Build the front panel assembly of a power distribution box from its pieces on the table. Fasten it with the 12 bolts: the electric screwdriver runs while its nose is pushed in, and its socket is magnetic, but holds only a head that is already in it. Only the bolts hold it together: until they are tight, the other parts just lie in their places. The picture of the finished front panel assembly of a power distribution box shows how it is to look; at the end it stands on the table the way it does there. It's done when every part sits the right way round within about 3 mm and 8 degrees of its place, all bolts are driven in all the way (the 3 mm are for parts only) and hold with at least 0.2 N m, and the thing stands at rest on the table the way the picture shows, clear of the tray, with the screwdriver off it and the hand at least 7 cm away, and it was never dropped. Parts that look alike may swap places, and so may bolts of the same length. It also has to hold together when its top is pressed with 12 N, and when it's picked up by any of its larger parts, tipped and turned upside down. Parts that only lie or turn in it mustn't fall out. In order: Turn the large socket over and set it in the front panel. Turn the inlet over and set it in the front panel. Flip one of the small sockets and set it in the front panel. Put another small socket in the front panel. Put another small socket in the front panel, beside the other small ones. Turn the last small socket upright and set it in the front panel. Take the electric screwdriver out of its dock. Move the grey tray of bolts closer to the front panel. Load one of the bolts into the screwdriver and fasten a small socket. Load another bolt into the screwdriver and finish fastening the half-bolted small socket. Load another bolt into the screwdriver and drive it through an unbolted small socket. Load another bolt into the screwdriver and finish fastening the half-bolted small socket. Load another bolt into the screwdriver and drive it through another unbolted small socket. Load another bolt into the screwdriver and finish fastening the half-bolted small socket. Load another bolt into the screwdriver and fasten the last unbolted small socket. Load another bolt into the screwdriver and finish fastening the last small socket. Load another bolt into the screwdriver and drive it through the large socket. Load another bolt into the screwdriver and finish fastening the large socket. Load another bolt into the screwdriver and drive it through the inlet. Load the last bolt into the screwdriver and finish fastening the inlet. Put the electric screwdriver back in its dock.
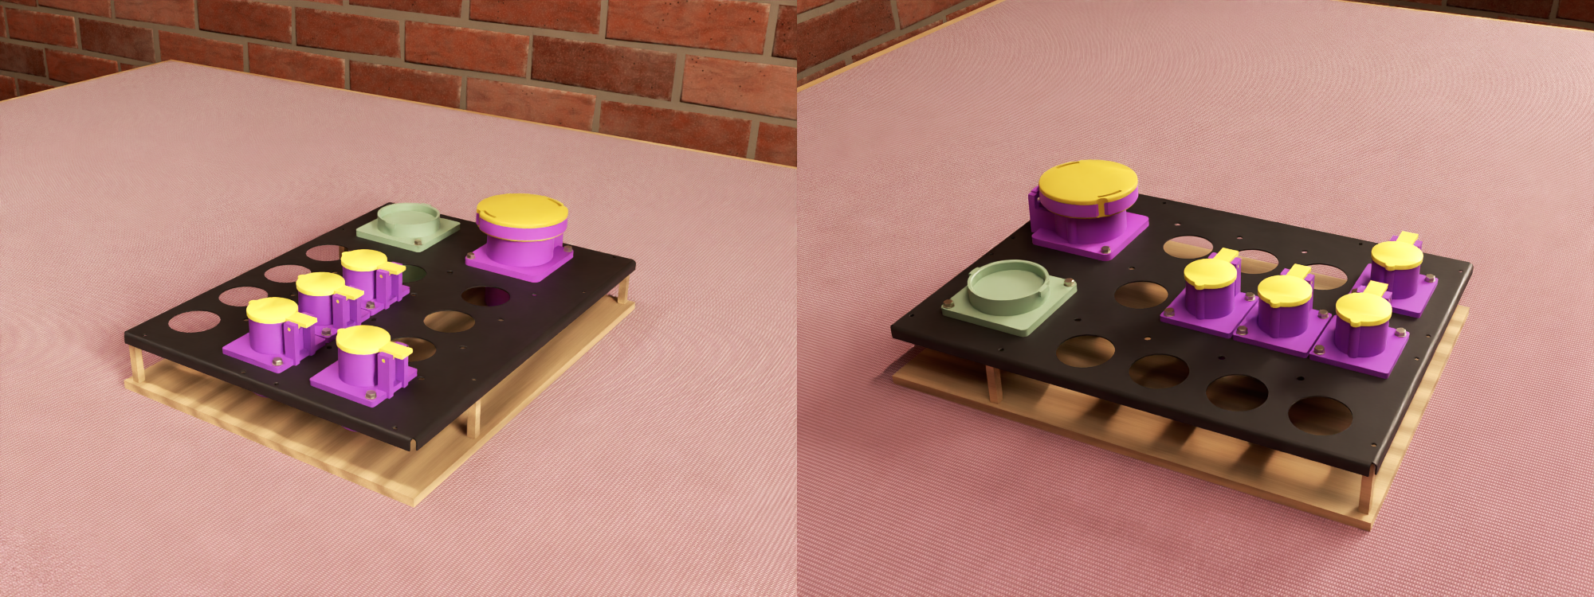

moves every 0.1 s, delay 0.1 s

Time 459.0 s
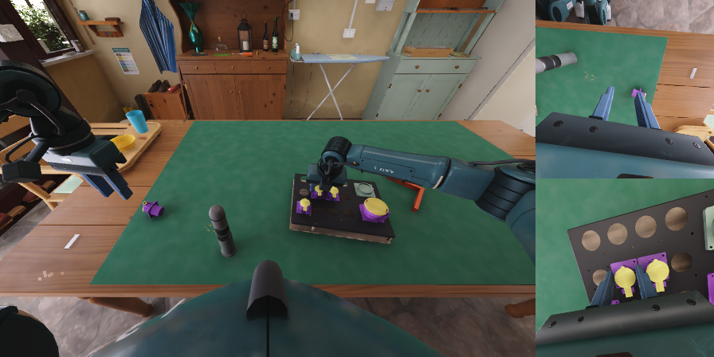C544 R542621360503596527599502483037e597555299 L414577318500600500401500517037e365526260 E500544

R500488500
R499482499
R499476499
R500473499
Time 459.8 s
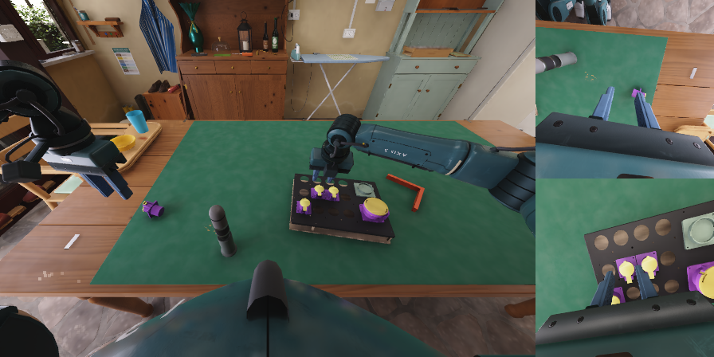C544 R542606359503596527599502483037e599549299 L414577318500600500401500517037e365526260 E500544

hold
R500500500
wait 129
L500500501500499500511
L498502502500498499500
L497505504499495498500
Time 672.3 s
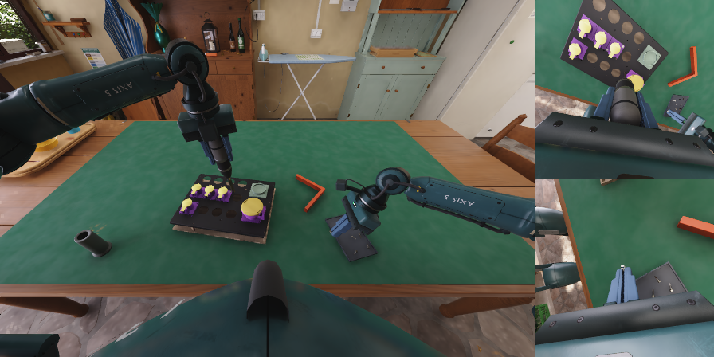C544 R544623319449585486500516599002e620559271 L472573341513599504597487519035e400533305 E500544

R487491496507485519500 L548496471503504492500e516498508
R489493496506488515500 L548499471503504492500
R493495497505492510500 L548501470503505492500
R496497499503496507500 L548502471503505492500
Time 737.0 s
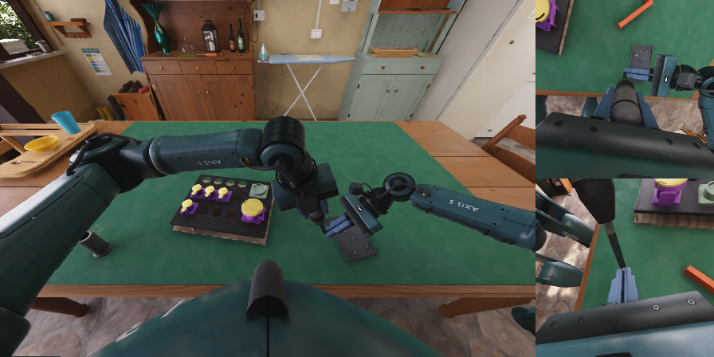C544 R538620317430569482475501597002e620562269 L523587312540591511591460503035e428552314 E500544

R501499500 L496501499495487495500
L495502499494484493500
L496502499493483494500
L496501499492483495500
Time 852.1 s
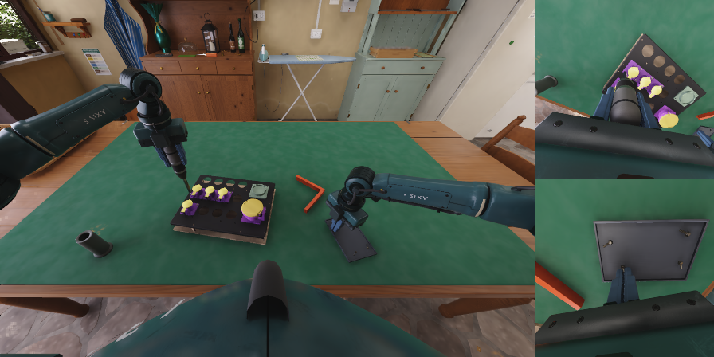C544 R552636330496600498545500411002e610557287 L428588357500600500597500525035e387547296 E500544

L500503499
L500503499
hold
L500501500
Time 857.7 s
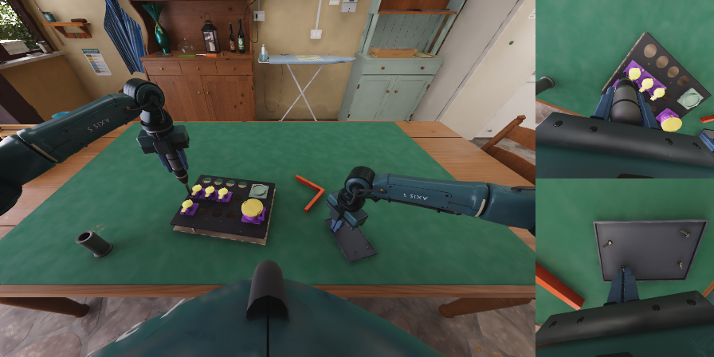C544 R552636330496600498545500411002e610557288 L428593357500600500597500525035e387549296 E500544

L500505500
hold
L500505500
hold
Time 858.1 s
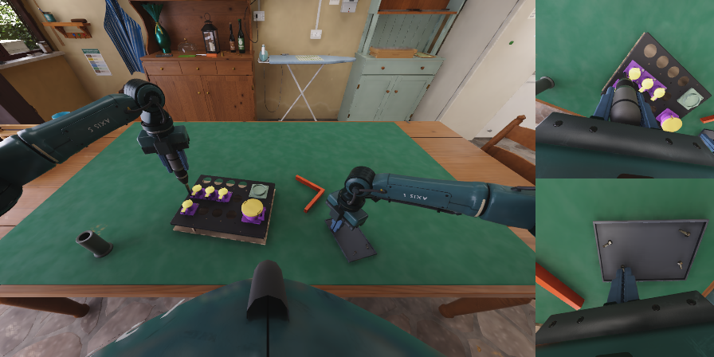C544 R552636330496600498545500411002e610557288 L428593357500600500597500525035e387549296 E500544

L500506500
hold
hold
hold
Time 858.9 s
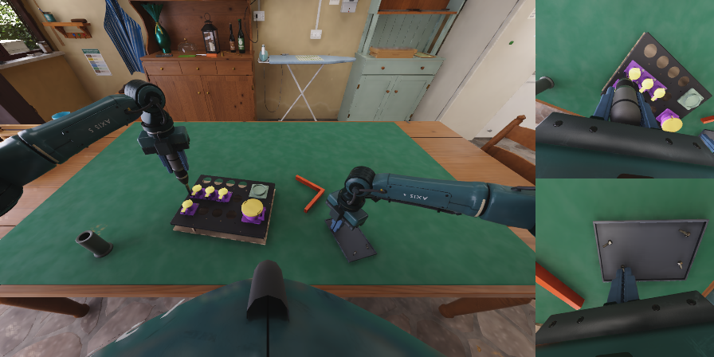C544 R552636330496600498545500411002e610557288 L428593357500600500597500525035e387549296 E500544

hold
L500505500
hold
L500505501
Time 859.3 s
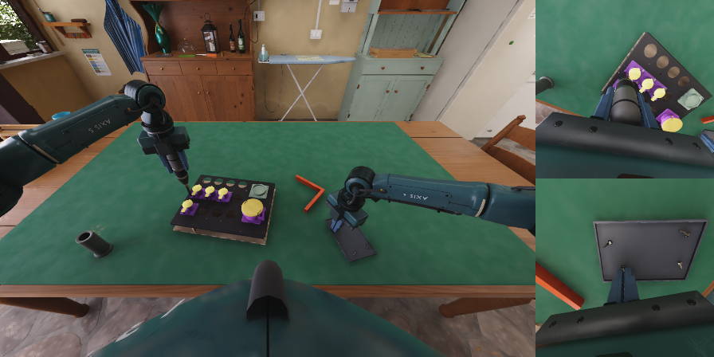C544 R552636330496600498545500411002e610557288 L428593357500600500597500525035e387549296 E500544

hold
L500505500
L500505500
hold
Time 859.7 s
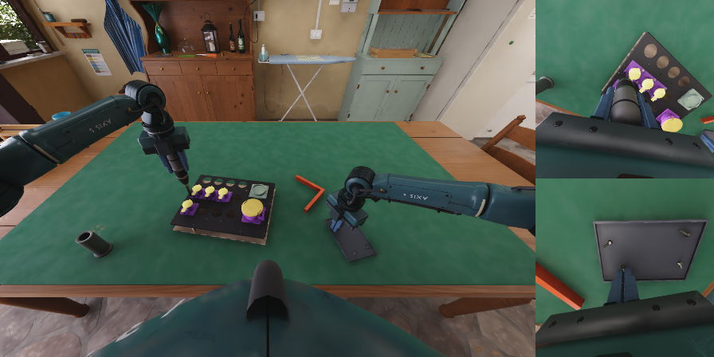C544 R552636330496600498545500411002e610557288 L428594357500600500597500525035e387549296 E500544

hold
L500505500
L500506500
hold
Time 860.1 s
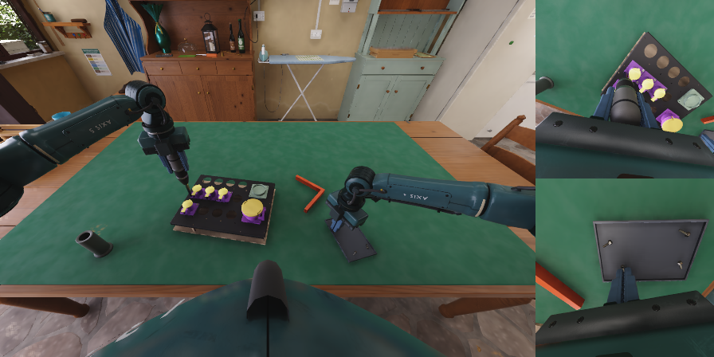C544 R552636330496600498545500411002e610557288 L428594357500600500597500525035e387550296 E500544

hold
hold
hold
hold
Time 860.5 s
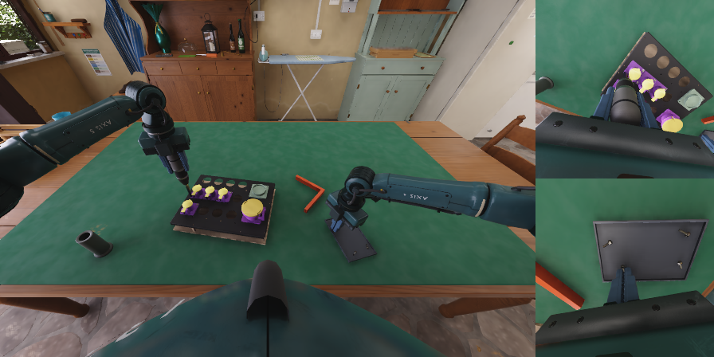C544 R552636330496600498545500411002e610557288 L428594357500600500597500525035e387550296 E500544

hold
hold
hold
hold
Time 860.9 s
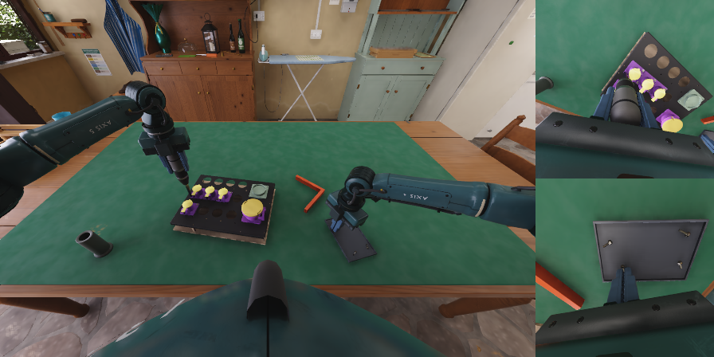C544 R552636330496600498545500411002e610557288 L428594357500600500597500525035e387550296 E500544

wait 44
L500504500
R500498500 L500503500
R500495500500499500500 L500501500
R499493500500497501500 L500497500
R498492499500494502500 L500493499
R497491498501489503500 L500486499
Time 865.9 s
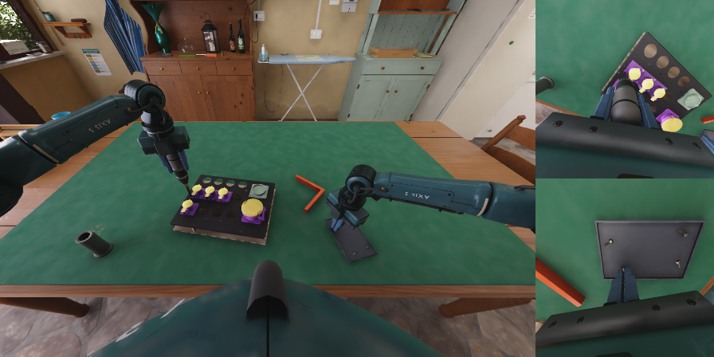C544 R552634330496600498547500412002e610556287 L428593357500600500597500525035e387549296 E500544

R497491497501484504500 L501476498
R496493496501479506500 L507472496500501499500
R495495496501476507500 L515473493500501498500
R496497496502475508500 L524474489501502497500
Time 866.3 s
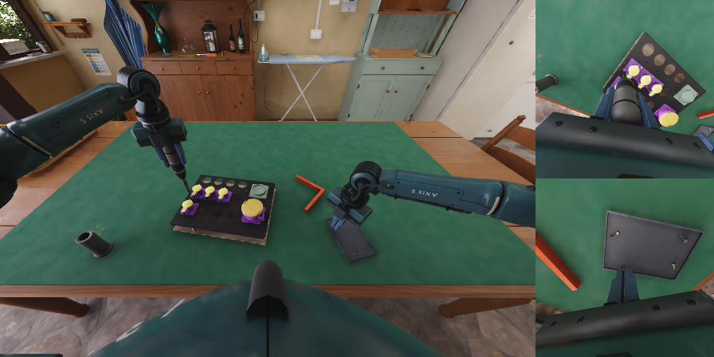C544 R551630329489599497568506427002e612555285 L430584356501600501597499524035e387545296 E500544

R496497495503474508500 L531477485502502496500e502488503
R495497495503473509500e505498495 L539482481502502495500
R495496496504473509500 L544487478501503494500
R495496496505473509500 L549491476501504493500e508497507
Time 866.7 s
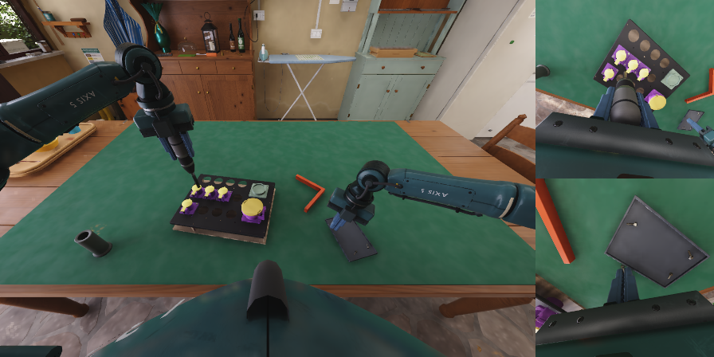C544 R549628327478597495589518459002e615553282 L444575349507600503597492522035e389541298 E500544

R495497495505473509500 L550494476502503494500
R496497496506474509500 L550495476502503494500
R496497496507475509500 L550496475502503493500
R496497495508474509500 L549497475502503493500
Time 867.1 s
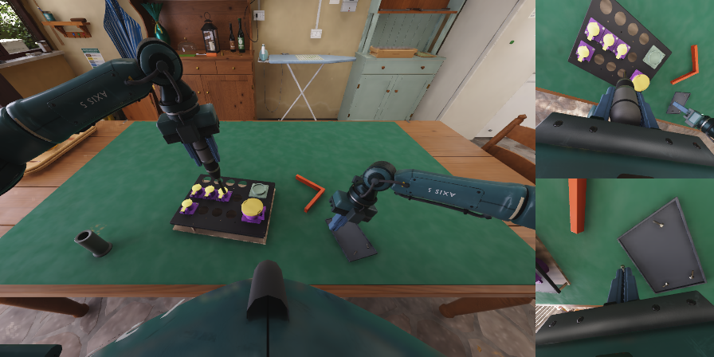C544 R547627326469595493595530492002e616554280 L462573340515599505597485517035e393541301 E500544

R496496495508474509500 L549498476502503493500
R496496495509475510500 L550499477502504494500
R495496496509475510500 L551500476502504494500
R495497495510475510500 L551501474503503494500
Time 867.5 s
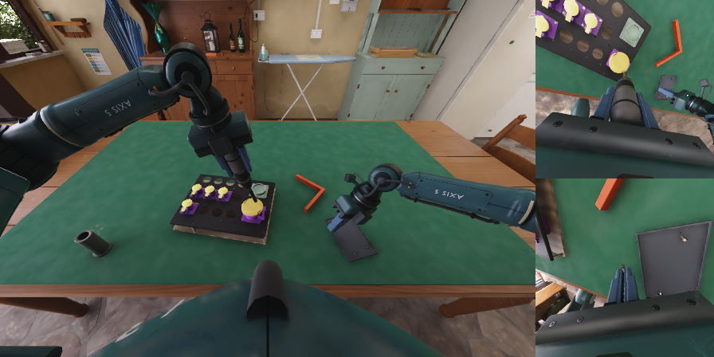C544 R545625324458590490584542535002e618555277 L486572328525596507596474511035e404543308 E500544

R495497496510476510500 L550502474503503493500
R496497496511476511500 L549505475502503493500
R496496497512476511500 L546509477502503494500
R496496496513477511500e502500496 L540512482502502495500
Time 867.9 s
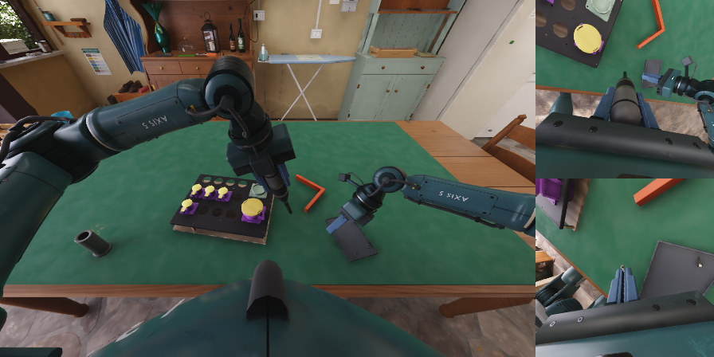C544 R543624322449585487558545568002e619557275 L507574318534593509594465506035e417545313 E500544

R495496495513477510500 L533512487502502496500
R495496495514478511500 L523511492
R495496495514478511500 L515509496501501498500
R496496495515478511500 L508506499
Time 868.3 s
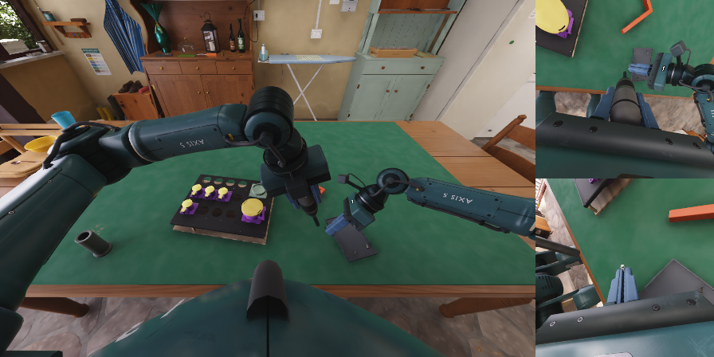C544 R541623320441579485526536590002e619558273 L519580313539592510592461503035e426548314 E500544

R495496496515479511500 L503504501
R496496495515480511500
R496496496514482511500 L500500500
R497497497512485509500
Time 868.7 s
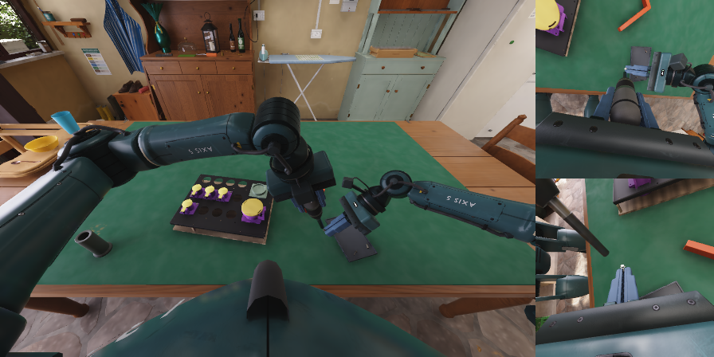C544 R539621318434573483493517598002e620560271 L521581313540591510592460502035e426549314 E500544

R498498498510488507500
R498498498507491505500
R499499498505494503500
hold
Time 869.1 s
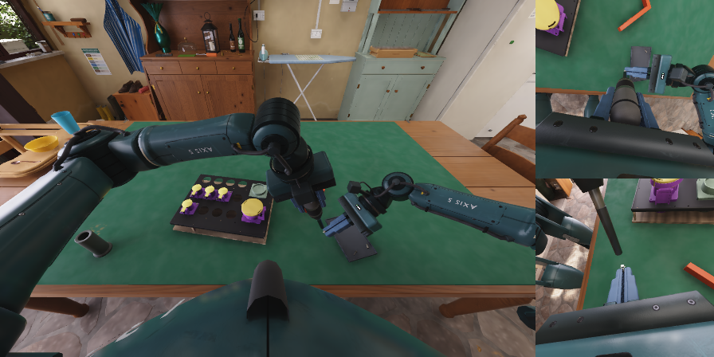C544 R538620318430569481477503597002e620561270 L521582313540591510592460502035e426549314 E500544

R500500500
hold
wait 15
L501501499
L503506499
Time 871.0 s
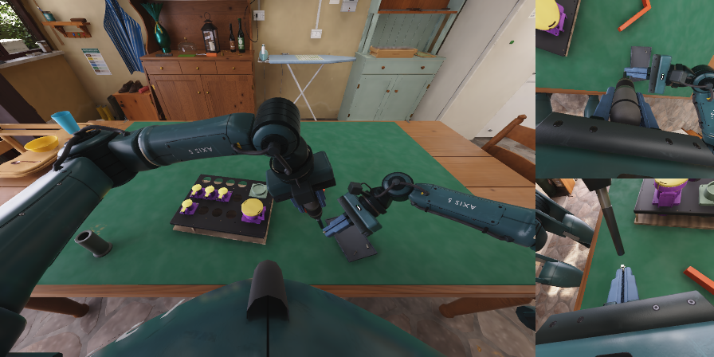C544 R538620318430569481475501597002e620561270 L521582313540591510592460502035e426549314 E500544

L505509498500499500500
L506509498
R500500500500500501500 L505507499
R500499500 L503505501
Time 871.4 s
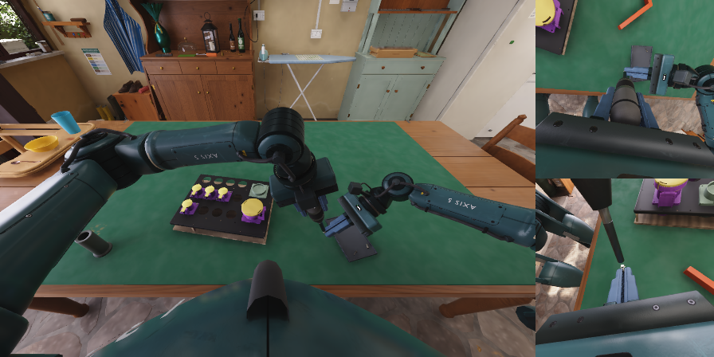C544 R538620318430568481475501597002e620561270 L523585312539591511592460503035e428551314 E500544

L501503501
L501502500
L500501500
L499501500
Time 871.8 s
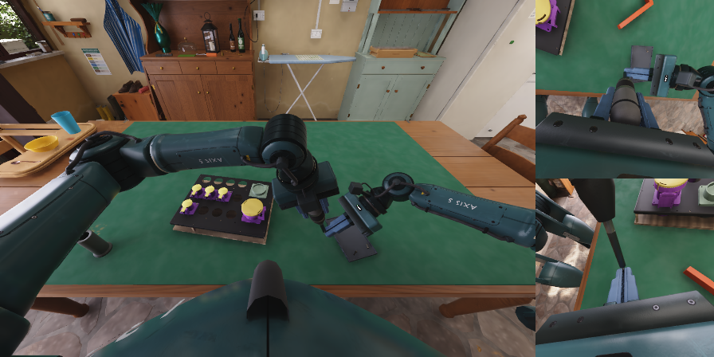C544 R538620318429568481475501597002e620561270 L524587312539591511592460503035e429551314 E500544

hold
L499501499
L498500499
L498501499
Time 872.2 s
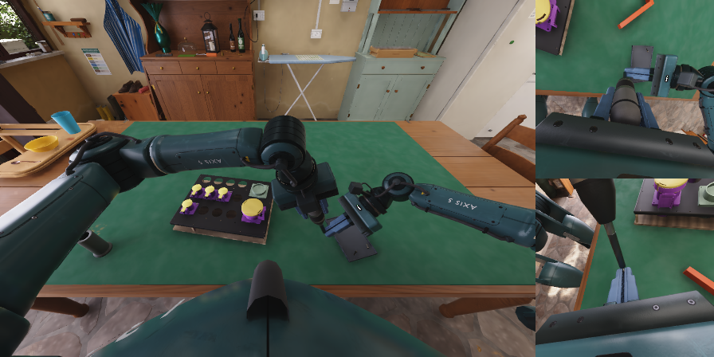C544 R538620318429568481475501597002e620561270 L523587312540591511591460503035e428552314 E500544

hold
hold
L499500500499496500500
L497501500496490497500
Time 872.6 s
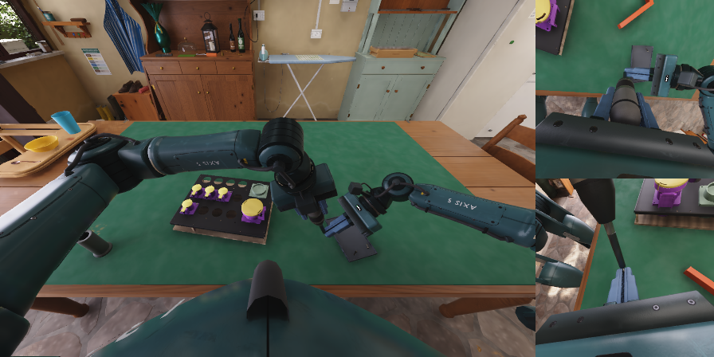C544 R537620318429568481475501597002e620561270 L523587312540591511591459503035e427552314 E500544

L496502499494485494500
L496502499493483494500
L497501499493483494500
L497502499492483494500
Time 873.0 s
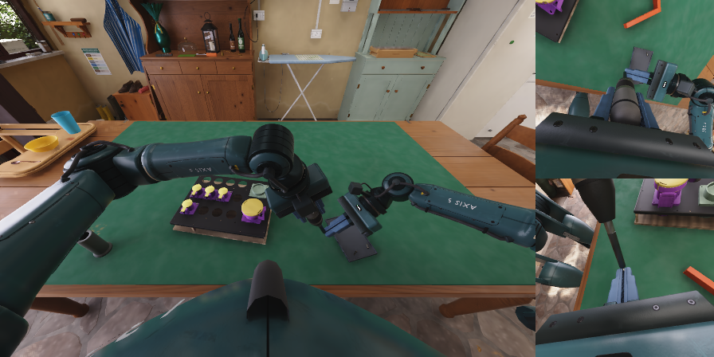C544 R538620318429568481475501597001e620561270 L522588312546588512584453526035e423557312 E500544

L497501499492483495500
L499500500491483497500
L501499500491484498500
L501499500491484498500
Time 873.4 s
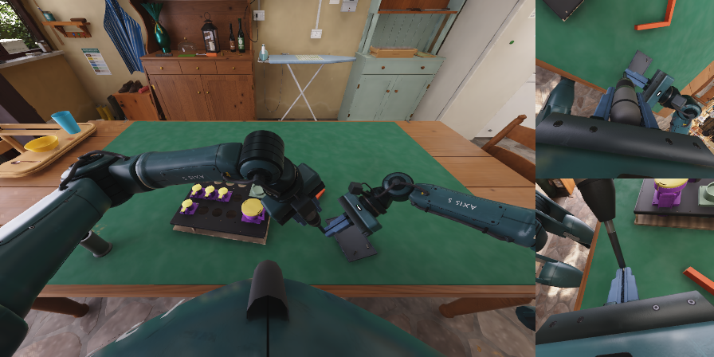C544 R538620318429568481475501597002e620561270 L521589312548587513571452552035e422560311 E500544

L500500500491484498500
L500500500491483497500
L500500500491483498500
L500499500491484498500
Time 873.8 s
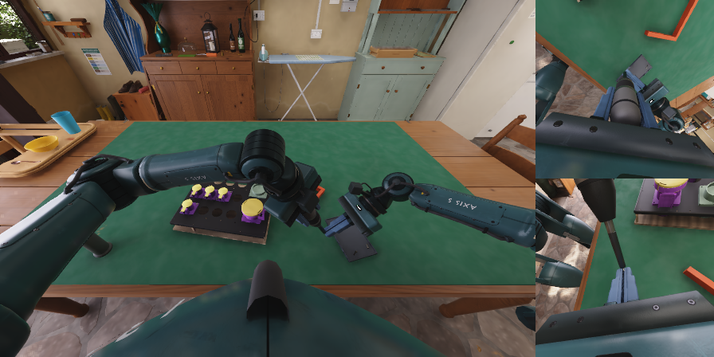C544 R538620318429568481475501597002e620561270 L521589312549586513554458573035e422562311 E500544

L500500501491484498500
L500500501491484498500
L500500500493487498500
L500500500
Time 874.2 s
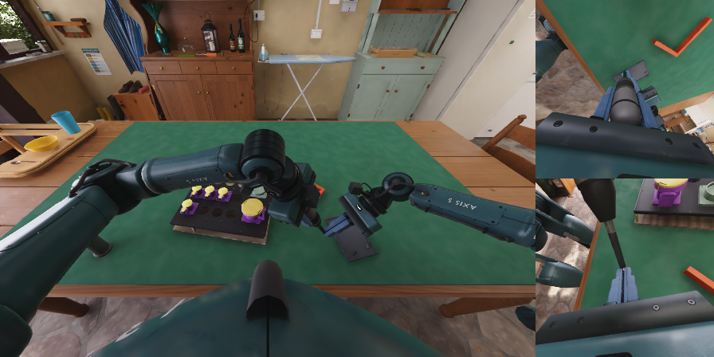C544 R538620318429568481475501597001e620561270 L521588312548587513534468588035e423564310 E500544

hold
hold
hold
hold
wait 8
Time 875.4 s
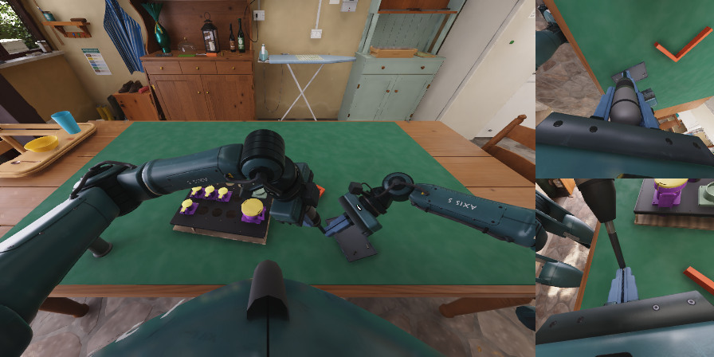C544 R538620318429568481475501597001e620561270 L522589312549586513531469590035e423564310 E500544

hold
hold
hold
hold
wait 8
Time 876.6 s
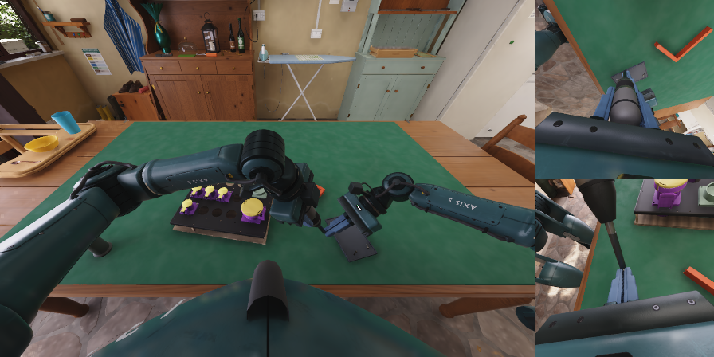C544 R538620318429568481475501597001e620561270 L522589312549586513531469590035e423564310 E500544

hold
hold
hold
hold
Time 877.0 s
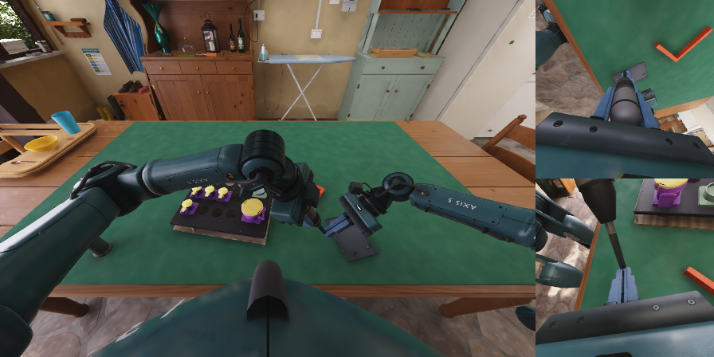C544 R538620318429568481475501597001e620561270 L522589312549586513531469590035e423564310 E500544

hold
hold
hold
hold
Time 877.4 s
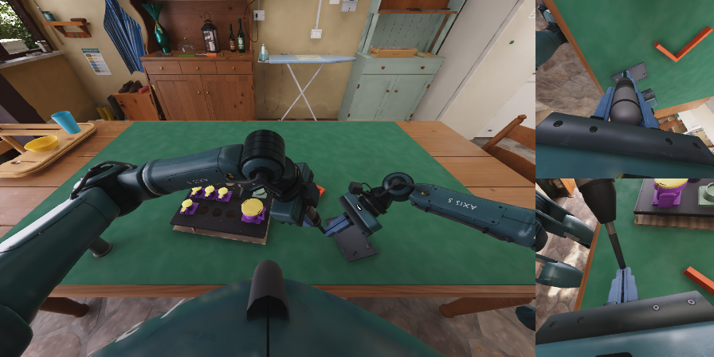C544 R538620318429568481475501597001e620561270 L522589312549586513531469590035e423564310 E500544

hold
hold
hold
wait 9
R500500500500500500515
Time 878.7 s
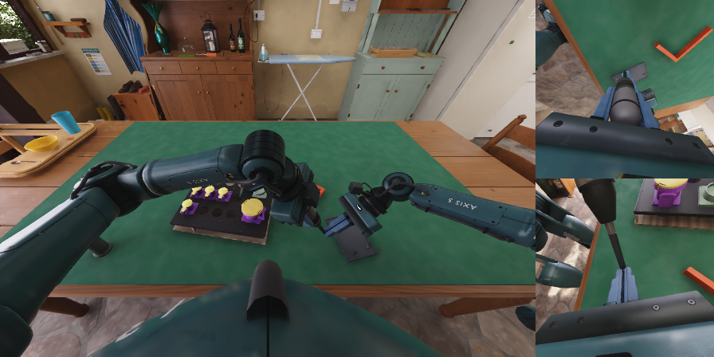C544 R538620318429568481475501597002e620561270 L522589312549586513531469590035e423564310 E500544

R500500500500500500507
hold
hold
hold
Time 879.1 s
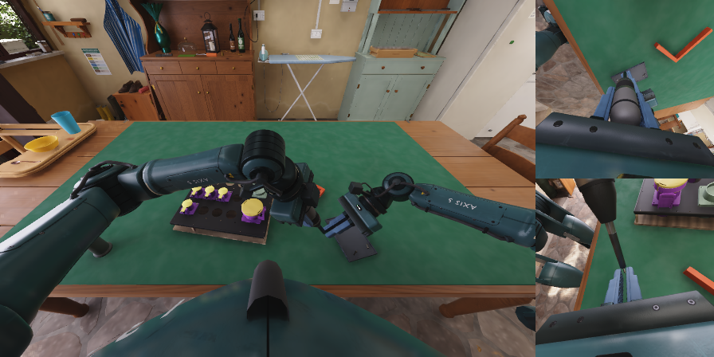C544 R538620318429568481475501597008e620561270 L521589312548587513531469590035e423564310 E500544

R501499500
R503498500 L500498500
R505497500498502498500 L499497500
R506496500495505497503 L498495500
R507497499491508495503 L495493501500501501500
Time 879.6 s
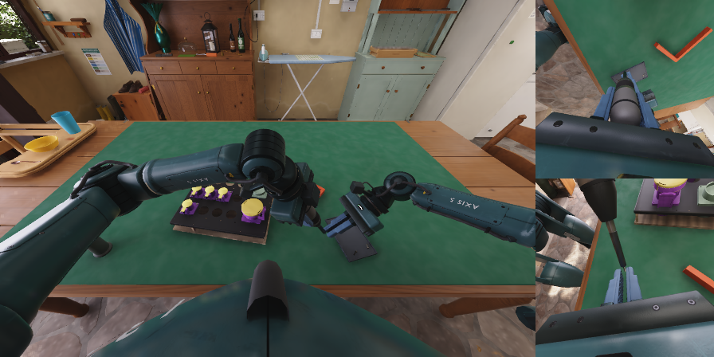C544 R539619318430569481476503597008e621560269 L521588312548587513532469590035e423564310 E500544

R508499499488511494503 L492491502501503503500
R507500498485514492503 L487490504503507506500
R507502497483517491503 L483489506504511508500
R507503496482519490503 L479489509505516511500
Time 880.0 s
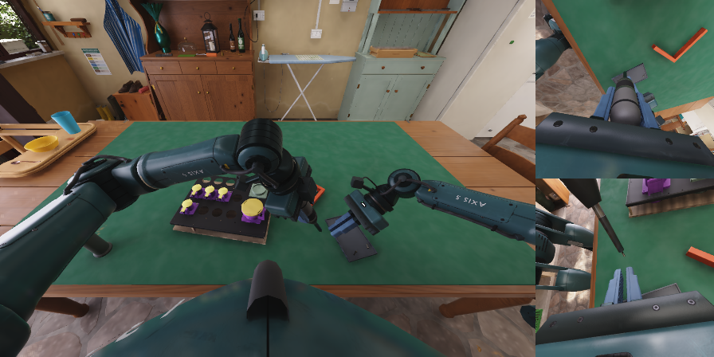C544 R542618317433572480495523597009e621558269 L517585313544589512540469586035e421559311 E500544

R507504497481520489497 L477491512506519514500
R507504497481520489500 L475492514505522516500
R506504497482520489500e500493502 L474493515504523517500
R506504496483520489500 L473493516503524517500
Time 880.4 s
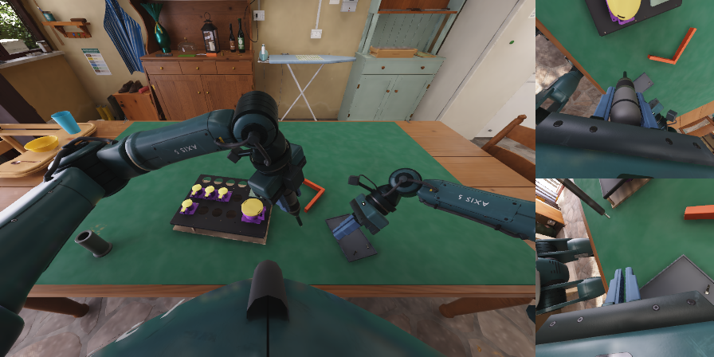C544 R545620315439576478528547584006e622556269 L507582318527596508569475568035e420550313 E500544

R506504496483521489500 L473493515503524516500
R507504495483521489500 L476496514501523514500e499480501
R508503496484521488500 L478499513500520513500e499480501
R507503497484521488500 L483504510500516511500
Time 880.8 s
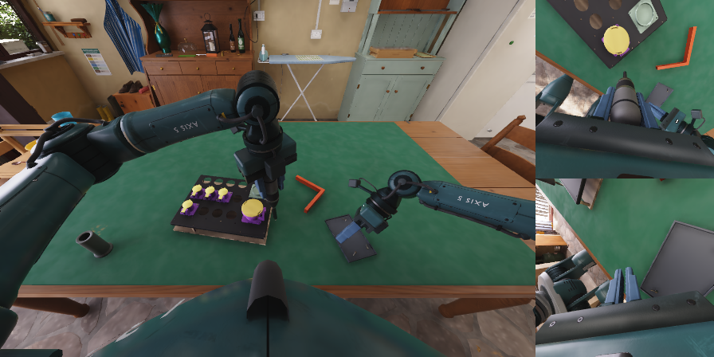C544 R548623314444580477558557558006e622556270 L496581324507600505591492540035e420543313 E500544

R507503497484522488500 L488509508500512508500e500491500
R507502497485522488500e500494501 L493511505500507504500e498490499
R507503496486523488500 L495512502500503502500
R507505496486523488500 L497511500
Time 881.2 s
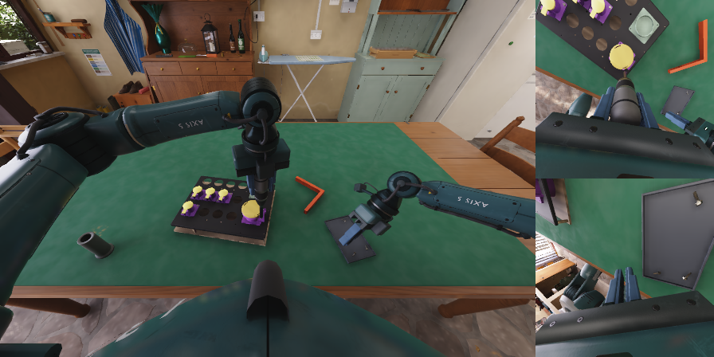C544 R551625312451584475581554522006e622555270 L492586327498600504596501526035e419540313 E500544

R507502497487523488500 L500506501
R507503496487523487500
R507503496487523487500 L500500500
R507504496488523488500
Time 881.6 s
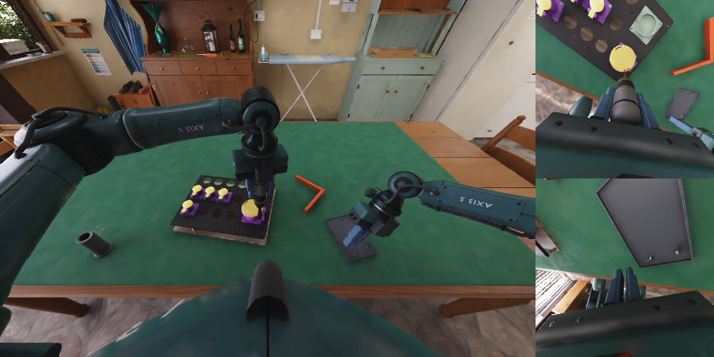C544 R554625310458587474591539484006e622553270 L491588328497600504597501526035e419541313 E500544

R507503496488523488500
R508503496489524487500
R507504497490523487500
R506506497491520489500
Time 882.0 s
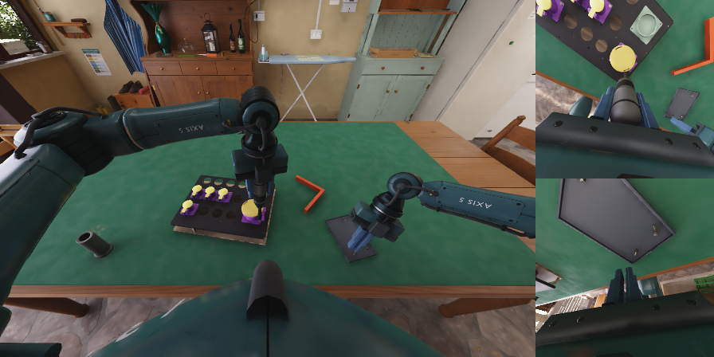C544 R557627309465590473584517448006e622553270 L491588328497600504597501526035e419541313 E500544

R504507497493517491500
R504508498495513493500
R503508499496509495500
R502507499
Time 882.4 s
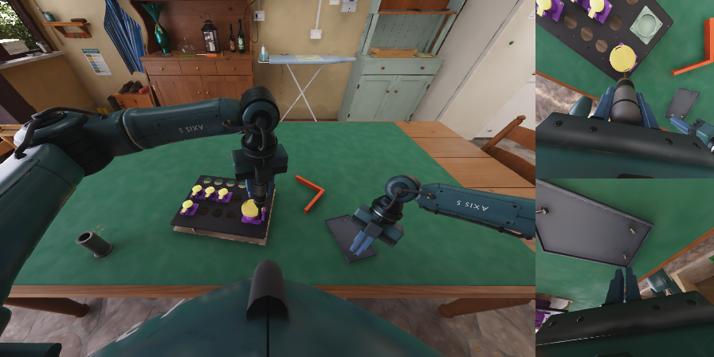C544 R559630308470591472571502430006e621553271 L491588328497600504597501526035e419541313 E500544

R500506499
R500504500500500500500
Re500497502
hold
